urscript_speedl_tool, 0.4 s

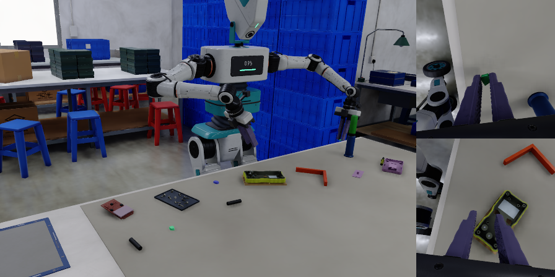R 195 472 1437, 44 84 31, 55 1 -83, 32. L 757 591 1906, -16 98 -14, 65 0 -76, 14. Base. Camera 1401, 1 31 95, 100 -3 0

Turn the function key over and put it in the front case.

speedl(in_tool([0.109, 0.005, 0.080, 0.01, 0.91, 0.01]), a=5) # right
rq_move(192) # right
speedl(in_tool([-0.229, -0.071, 0.027, -0.11, -0.52, -0.30]), a=5) # left
rq_move(231) # left
set_base([0.000, 0.000, 0.000])
